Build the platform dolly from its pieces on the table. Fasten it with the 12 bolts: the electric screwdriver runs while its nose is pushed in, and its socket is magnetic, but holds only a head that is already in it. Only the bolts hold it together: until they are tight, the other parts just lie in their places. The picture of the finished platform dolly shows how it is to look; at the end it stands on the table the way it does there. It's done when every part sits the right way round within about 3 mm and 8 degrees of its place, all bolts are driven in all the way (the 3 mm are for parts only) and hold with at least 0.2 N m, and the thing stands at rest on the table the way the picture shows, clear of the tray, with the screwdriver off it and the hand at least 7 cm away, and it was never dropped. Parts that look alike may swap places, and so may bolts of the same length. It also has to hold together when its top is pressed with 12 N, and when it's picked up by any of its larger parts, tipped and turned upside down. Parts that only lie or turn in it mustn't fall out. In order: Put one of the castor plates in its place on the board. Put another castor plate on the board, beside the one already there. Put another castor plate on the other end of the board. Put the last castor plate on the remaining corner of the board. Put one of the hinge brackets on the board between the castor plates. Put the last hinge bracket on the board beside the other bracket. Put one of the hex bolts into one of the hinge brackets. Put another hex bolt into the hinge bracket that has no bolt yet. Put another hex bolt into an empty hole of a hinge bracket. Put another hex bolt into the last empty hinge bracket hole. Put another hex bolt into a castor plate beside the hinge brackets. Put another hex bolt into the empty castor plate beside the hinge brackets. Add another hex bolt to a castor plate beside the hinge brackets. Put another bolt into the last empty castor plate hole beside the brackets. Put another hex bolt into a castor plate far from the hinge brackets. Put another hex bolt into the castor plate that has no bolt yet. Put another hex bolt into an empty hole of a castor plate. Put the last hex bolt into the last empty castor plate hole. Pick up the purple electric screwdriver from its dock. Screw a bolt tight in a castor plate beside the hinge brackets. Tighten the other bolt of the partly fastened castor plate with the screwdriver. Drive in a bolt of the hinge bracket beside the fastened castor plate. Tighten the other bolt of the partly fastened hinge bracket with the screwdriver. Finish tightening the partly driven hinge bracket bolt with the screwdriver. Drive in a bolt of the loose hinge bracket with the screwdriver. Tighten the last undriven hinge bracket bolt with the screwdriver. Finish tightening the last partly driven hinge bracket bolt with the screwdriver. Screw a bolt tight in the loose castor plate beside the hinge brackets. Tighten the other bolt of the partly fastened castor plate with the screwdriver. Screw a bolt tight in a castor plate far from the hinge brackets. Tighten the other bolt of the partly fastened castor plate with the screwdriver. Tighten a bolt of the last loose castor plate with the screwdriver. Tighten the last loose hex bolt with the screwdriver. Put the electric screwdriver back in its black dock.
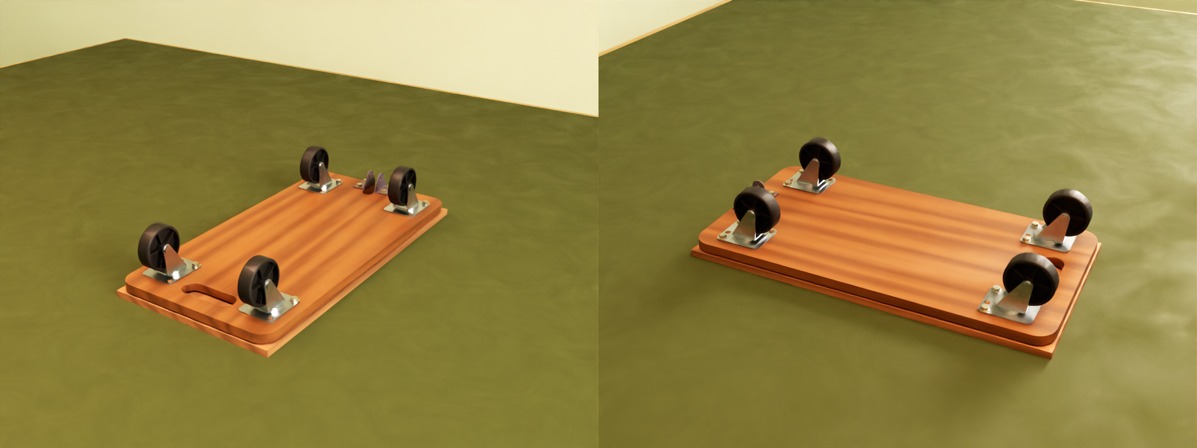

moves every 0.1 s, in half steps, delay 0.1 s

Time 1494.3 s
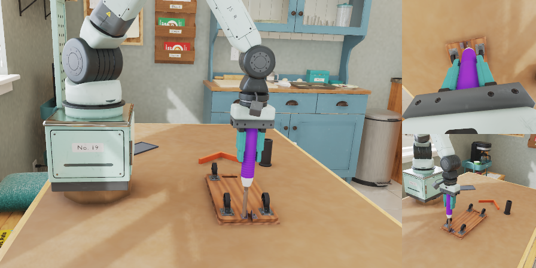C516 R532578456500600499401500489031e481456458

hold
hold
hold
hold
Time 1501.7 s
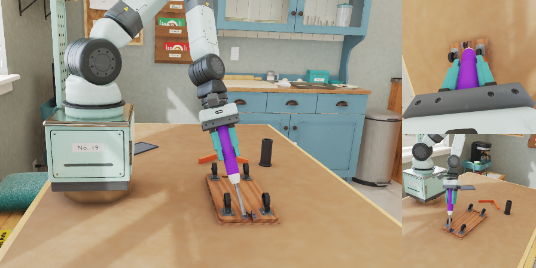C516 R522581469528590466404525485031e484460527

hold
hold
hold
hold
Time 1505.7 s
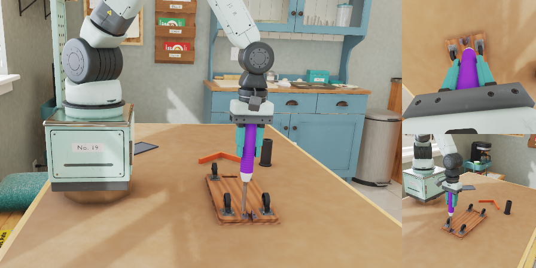C516 R532576460500600499401500489031e480454461

hold
hold
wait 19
R500502500
R500506500
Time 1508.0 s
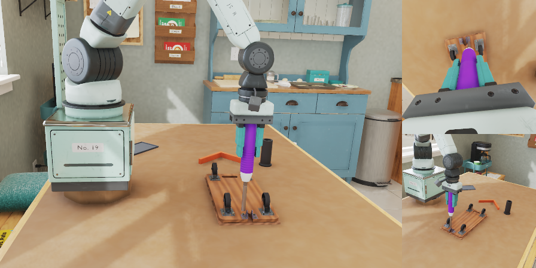C516 R532577460500600499401500489031e481454461

R501506502
R501506502
R500506500
R500508500
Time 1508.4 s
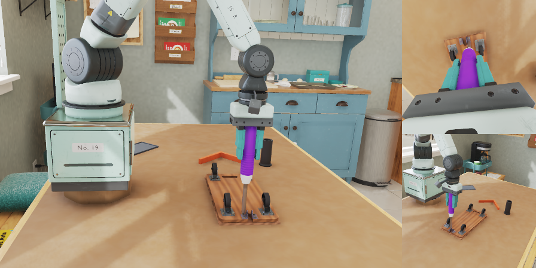C516 R532578460500600499401500489031e482455461

R500506500
R500508500
hold
hold
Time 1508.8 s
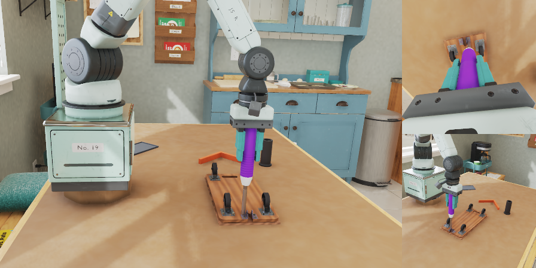C516 R532579460499600499401499489031e483456461

hold
hold
hold
R498506501
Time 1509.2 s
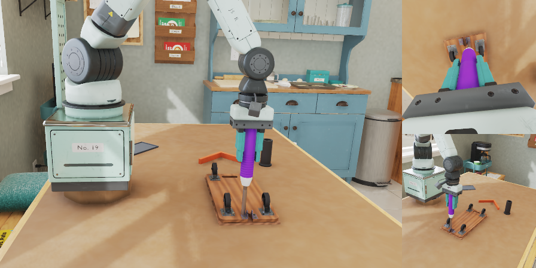C516 R532579460499600499401499489031e483456461

hold
hold
R499504498
hold
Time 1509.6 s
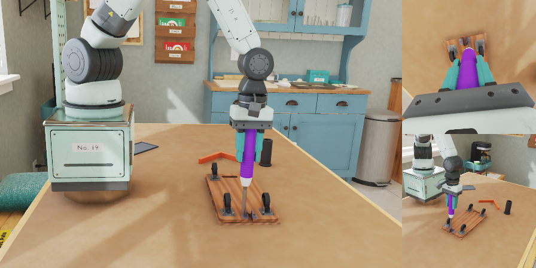C516 R532579460500600499401499489031e483456461

hold
hold
hold
hold
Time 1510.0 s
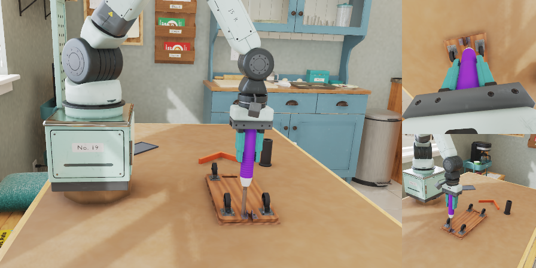C516 R532579460500600499401500489031e483456461

hold
hold
hold
R500506500
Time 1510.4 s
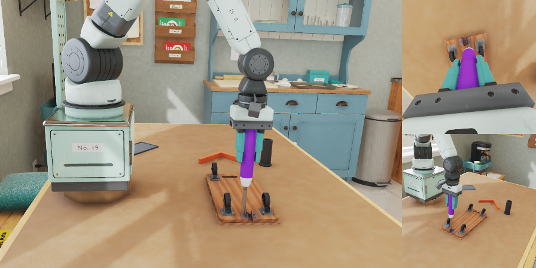C516 R532579460500600499401500489031e483456461

hold
hold
hold
hold
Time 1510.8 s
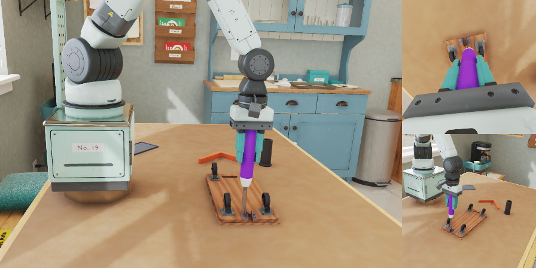C516 R532580460499600499401499489031e483456461

hold
R498506501
hold
hold
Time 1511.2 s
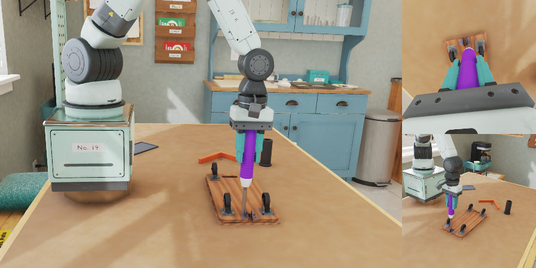C516 R532580460500600499401500489031e483456461

hold
hold
R500506500
hold
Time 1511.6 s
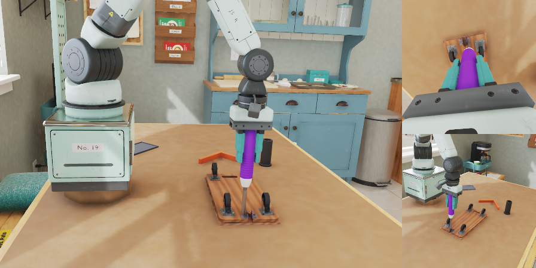C516 R532580460500600499401499488031e483456461

hold
hold
hold
hold
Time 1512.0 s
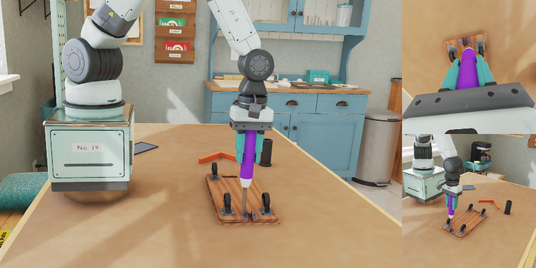C516 R532580460499600499401499489031e483456461

hold
hold
hold
hold
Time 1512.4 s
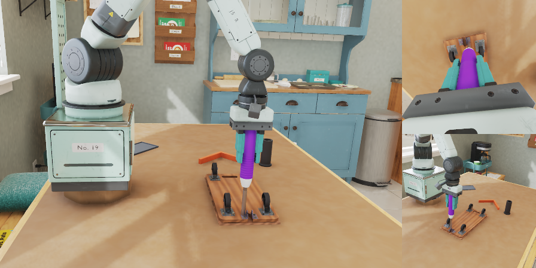C516 R532580460499600499401499489031e483456461

hold
hold
hold
hold
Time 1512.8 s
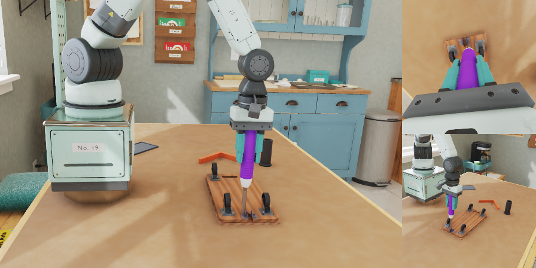C516 R532580460499600499401499489031e483456461

hold
hold
R493502499502500495500
R480500496505500487500
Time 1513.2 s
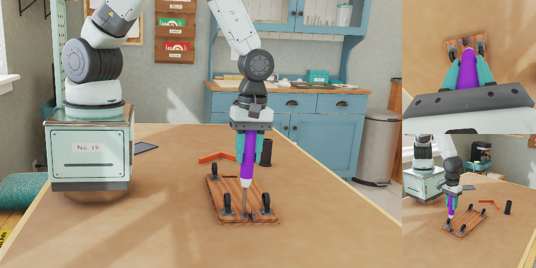C516 R532580460501600499401501489031e482456460

R470500492506500480500
R469502491506500480500
R472504492506500480500
R472504493507500481500
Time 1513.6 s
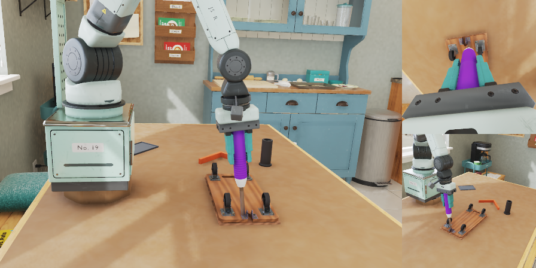C516 R526580458517598504402517489031e474452456

R474504492505500482500
R475506494505500482500
R477506493506500484500
R480506494505500487500
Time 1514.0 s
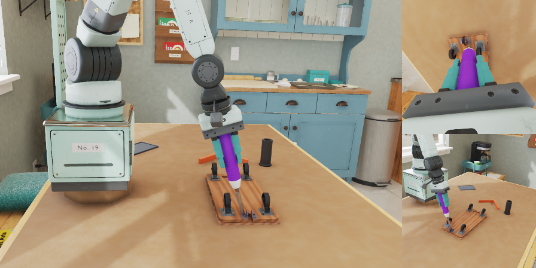C516 R521581457531595508406532490031e467451451

R481506493505500487500
R482504495503500488500
R487500495502500490500
R489496496502500495500
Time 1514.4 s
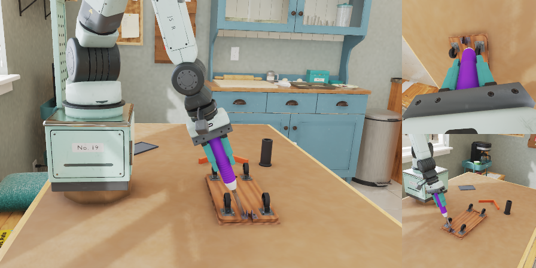C516 R517582456540591510409541491031e464453445

R494494496503500496500
R497496499501500497500
hold
R500498500
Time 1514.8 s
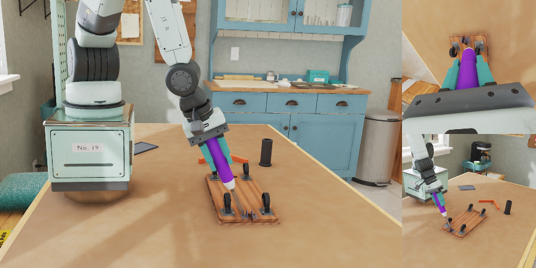C516 R516581456542590511410543492031e462453444

hold
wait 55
R503494501499500503500
R506488504497500508500
R514482506493500519500
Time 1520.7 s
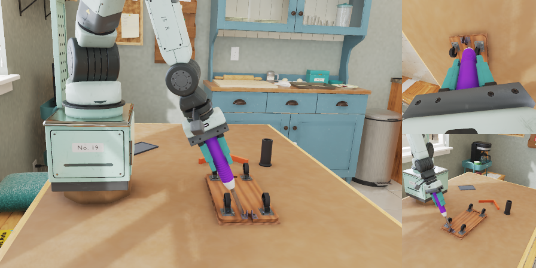C516 R517580456539591510409540491031e462452446

R522476509492500530500
R530476512490500538500
R534478515488500539500
R530486517488500535500
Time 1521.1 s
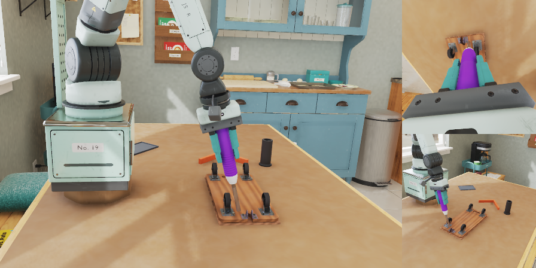C516 R522576458518598505402519489031e469449457

R524492513492500528500
R514500506495500518500
R506504504497500508500
hold
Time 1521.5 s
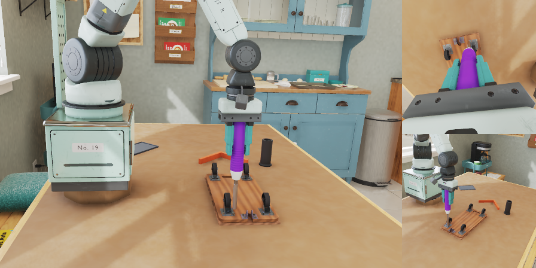C516 R526576460500600499401500489031e477452460

R501502502
hold
hold
hold
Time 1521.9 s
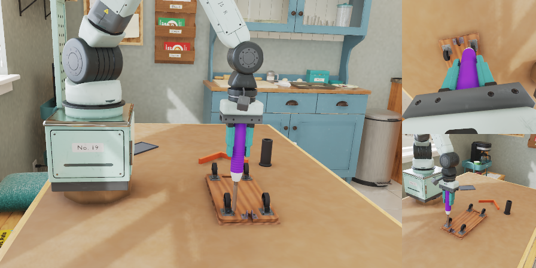C516 R526576460500600499401500489031e477452460

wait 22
R500500500
R502502504
R502504504
R501504502
R500504500
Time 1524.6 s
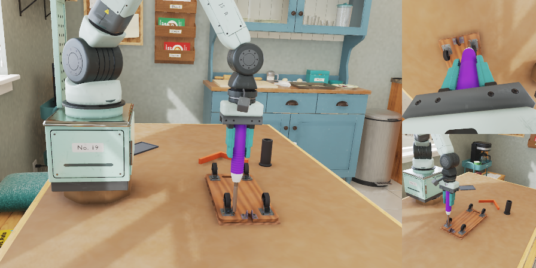C516 R526577461500600499401500489031e478453460

R500504500
R501502502
hold
R502500504
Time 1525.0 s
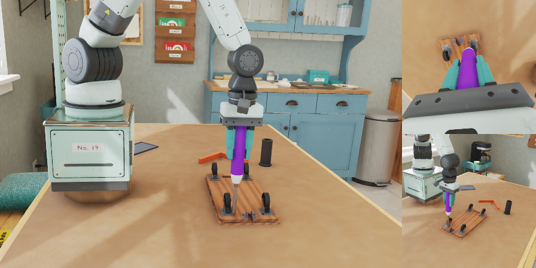C516 R526578461500600498401499489031e479453460

R500502504
R500500504
R499498503
R499496498
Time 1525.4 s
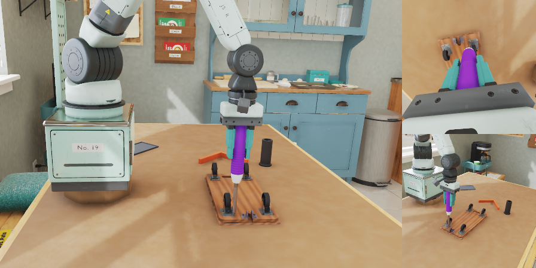C516 R526578462500600498401500489031e479453461

R497496495
R497496493
R497498495
R500500496
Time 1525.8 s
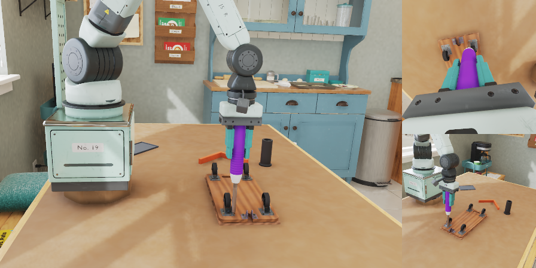C516 R526577460500600499401500489031e478453460

hold
hold
hold
hold
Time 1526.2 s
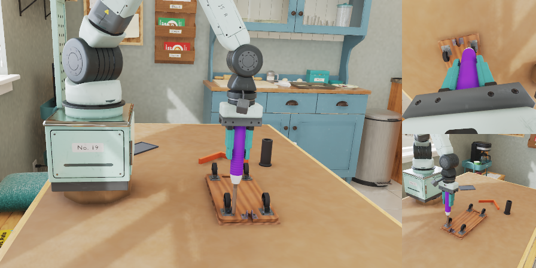C516 R526578460500600499401500489031e478453460

hold
hold
R498500501
R499504503
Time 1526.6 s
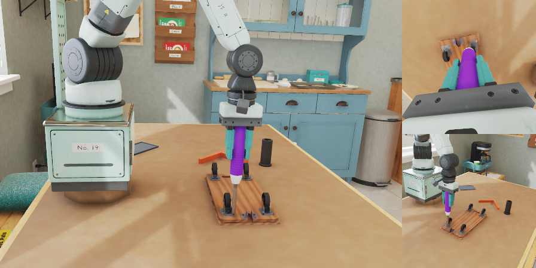C516 R526578460500600499401500489031e478453460

R501506502
R500508500
hold
hold
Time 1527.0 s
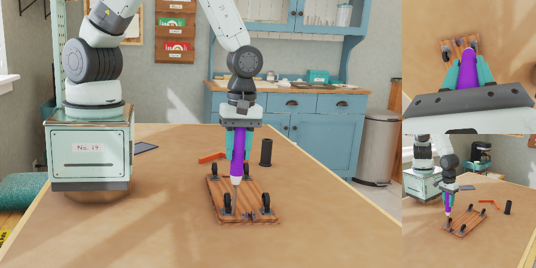C516 R526578460500600498401500489031e479453460

hold
hold
R498506501
hold
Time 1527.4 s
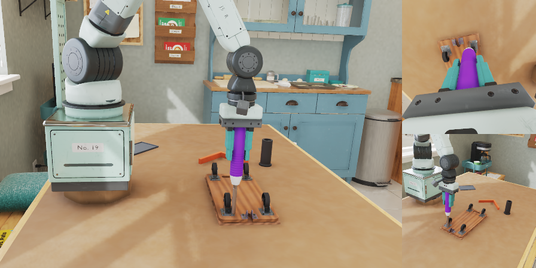C516 R526579460500600498401500489031e479453460

hold
hold
R500506500
hold
hold
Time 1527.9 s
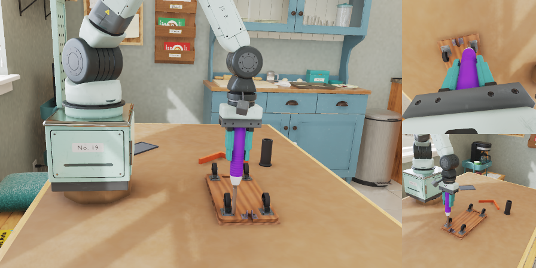C516 R526579460500600498401500489031e479453460

hold
hold
hold
hold
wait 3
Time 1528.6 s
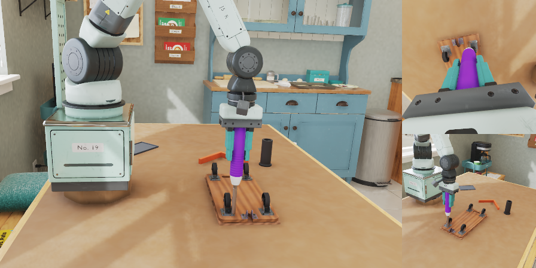C516 R526579460500600498401500489031e479453460

hold
hold
R498504501
R499500503
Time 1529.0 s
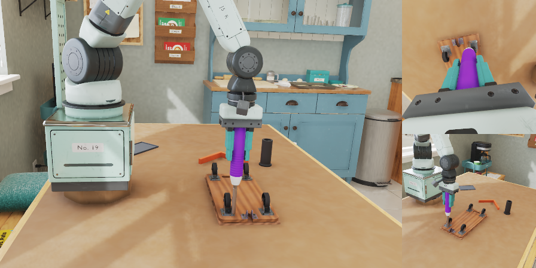C516 R526579460500600498401500489031e479453460

R500498504
R500498504
R499500503503500501500
hold
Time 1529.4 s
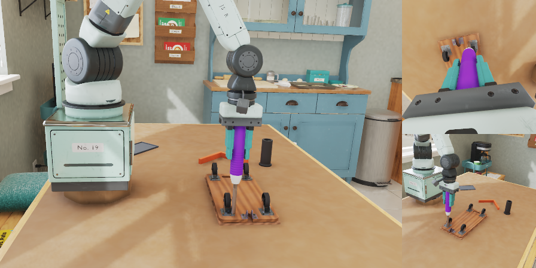C516 R526578461500600498401500489031e478453461

hold
hold
R500500500
hold
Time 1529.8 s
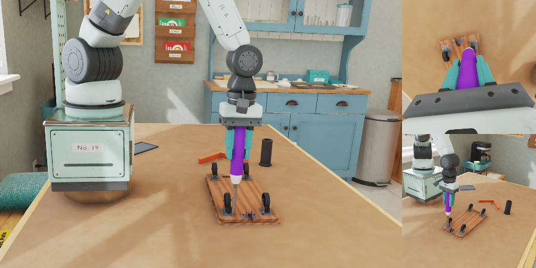C516 R526578461500600498401500489031e478453461

hold
R499504498
R499506498
hold
